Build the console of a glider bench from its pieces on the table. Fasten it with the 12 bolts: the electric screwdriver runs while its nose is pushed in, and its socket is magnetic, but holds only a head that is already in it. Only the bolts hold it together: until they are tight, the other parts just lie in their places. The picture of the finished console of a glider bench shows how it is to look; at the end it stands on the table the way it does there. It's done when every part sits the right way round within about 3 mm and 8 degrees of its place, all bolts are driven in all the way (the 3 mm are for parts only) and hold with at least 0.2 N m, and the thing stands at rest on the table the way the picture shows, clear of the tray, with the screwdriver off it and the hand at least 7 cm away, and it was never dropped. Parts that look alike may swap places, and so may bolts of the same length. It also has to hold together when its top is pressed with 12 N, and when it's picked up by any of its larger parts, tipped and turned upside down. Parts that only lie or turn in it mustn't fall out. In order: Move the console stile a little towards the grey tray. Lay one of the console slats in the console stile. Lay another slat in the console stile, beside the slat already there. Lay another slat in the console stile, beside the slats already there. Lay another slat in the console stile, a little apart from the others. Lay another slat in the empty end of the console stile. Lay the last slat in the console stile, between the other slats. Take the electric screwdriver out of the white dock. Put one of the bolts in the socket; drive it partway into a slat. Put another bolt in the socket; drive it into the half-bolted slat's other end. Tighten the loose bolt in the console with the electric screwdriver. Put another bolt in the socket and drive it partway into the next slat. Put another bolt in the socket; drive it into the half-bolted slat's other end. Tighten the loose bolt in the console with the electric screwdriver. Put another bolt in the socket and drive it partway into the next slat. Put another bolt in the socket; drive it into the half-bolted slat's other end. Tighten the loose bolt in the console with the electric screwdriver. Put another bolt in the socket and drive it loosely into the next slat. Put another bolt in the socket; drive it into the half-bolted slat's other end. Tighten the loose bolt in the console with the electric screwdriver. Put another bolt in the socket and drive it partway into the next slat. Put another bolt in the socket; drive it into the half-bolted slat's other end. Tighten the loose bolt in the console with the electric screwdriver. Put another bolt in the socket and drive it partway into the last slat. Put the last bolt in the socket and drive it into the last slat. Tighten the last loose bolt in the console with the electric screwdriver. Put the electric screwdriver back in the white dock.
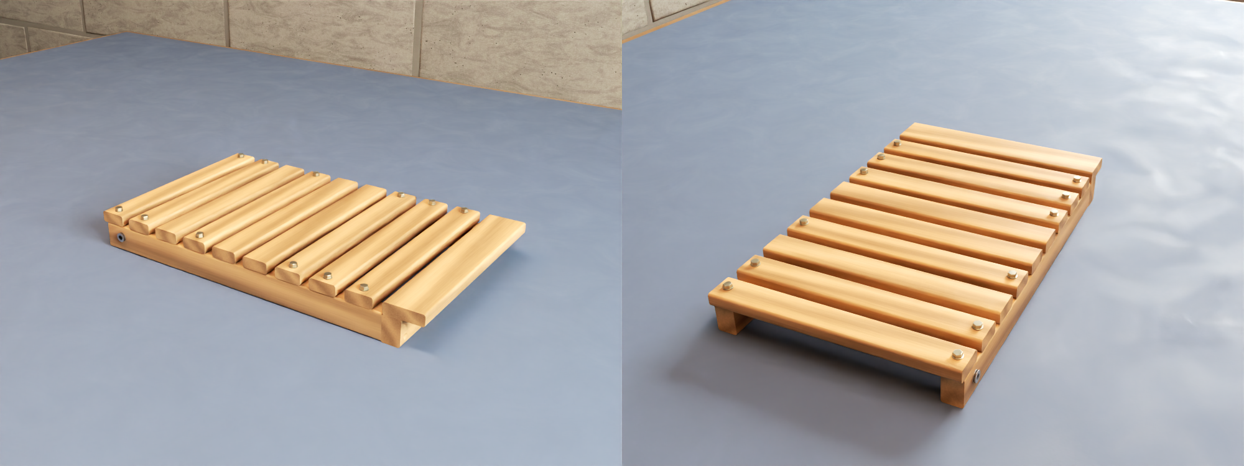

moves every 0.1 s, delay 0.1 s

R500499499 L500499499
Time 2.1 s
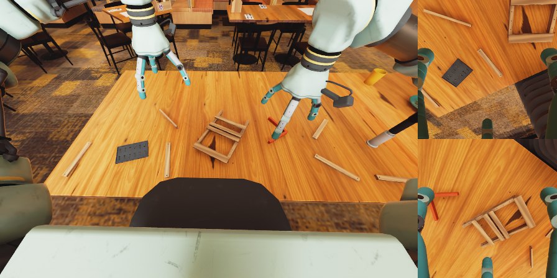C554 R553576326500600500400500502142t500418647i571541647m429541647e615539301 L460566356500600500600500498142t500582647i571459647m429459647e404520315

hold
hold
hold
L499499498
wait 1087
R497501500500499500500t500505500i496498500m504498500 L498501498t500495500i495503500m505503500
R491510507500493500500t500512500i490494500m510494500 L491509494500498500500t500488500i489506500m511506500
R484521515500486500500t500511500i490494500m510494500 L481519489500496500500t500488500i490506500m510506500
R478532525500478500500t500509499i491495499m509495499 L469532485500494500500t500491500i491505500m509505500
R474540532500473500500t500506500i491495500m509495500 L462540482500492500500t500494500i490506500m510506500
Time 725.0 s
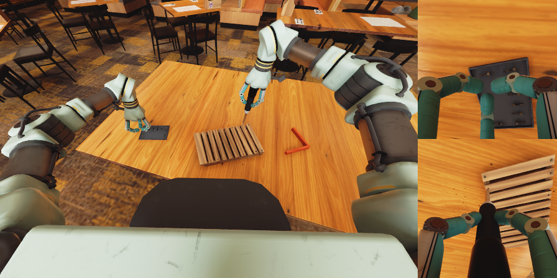C555 R544604377495600499448497414022t500483646i517509646m482510647e589550320 L410641367490599490472507596012t500514632i512493633m488493632e389576308

hold
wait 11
R501498497
R502499495
R502499495
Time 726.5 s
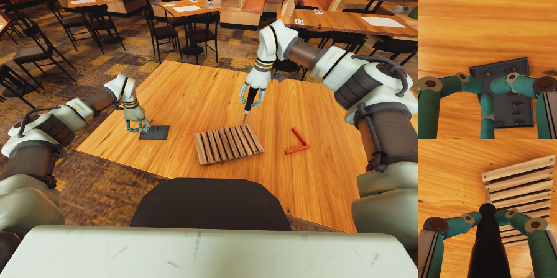C555 R544604376495600499448497414022t500483646i517509646m482510647e589550320 L410641367490599490472507596012t500514632i512493633m488493632e389576308

hold
R501498497
R501498497
R501499497
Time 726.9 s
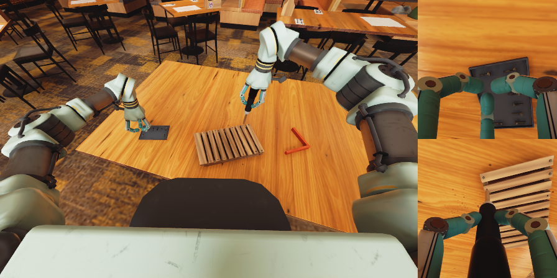C555 R544604376495600499448497414022t500483646i517509646m482510647e590550319 L410641367490599490472507596012t500514632i512493633m488493632e389576308

R501500498
R500500498
R500501498
R500501498
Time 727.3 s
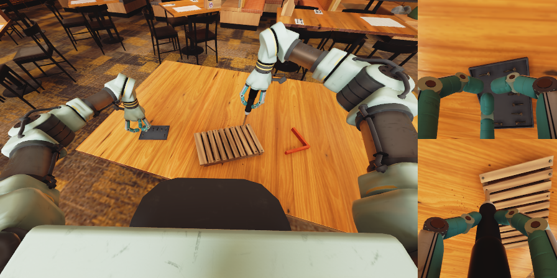C555 R544605375495600499448497414022t500483646i517509646m482510647e590551319 L410641367490599490472507596012t500514632i512493633m488493632e389576308

R501502497
R501503497t500518490
hold
hold
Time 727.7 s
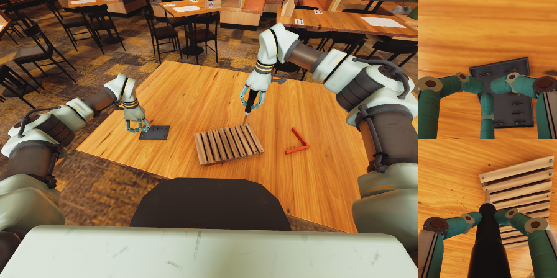C554 R544605375495600500448497414022t500483646i517509646m482510646e590551319 L410641367490599490472507596012t500514632i512493633m488493632e389576308

hold
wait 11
R500500499
R500498500
R500496500
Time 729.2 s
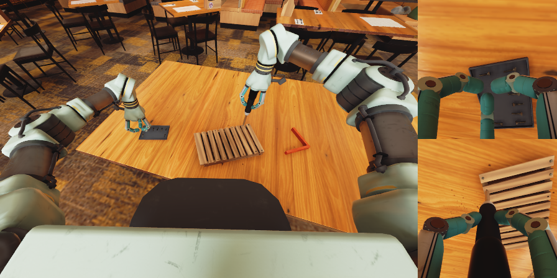C555 R544605376495600500448497414022t500483646i517510646m482510646e590551320 L410641367490599490472507596012t500514632i512493633m488493632e389576308

R500495499
R500494499
hold
R500496499
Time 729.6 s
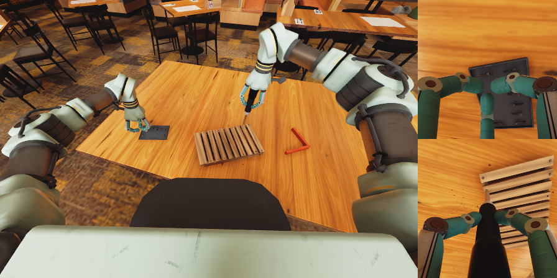C555 R544604376495600499448496414022t500483646i517510646m482510647e590550319 L410641367490599490472507596012t500514632i512493633m488493632e389576308

R500498499
R501500499
R501501499
R501502498
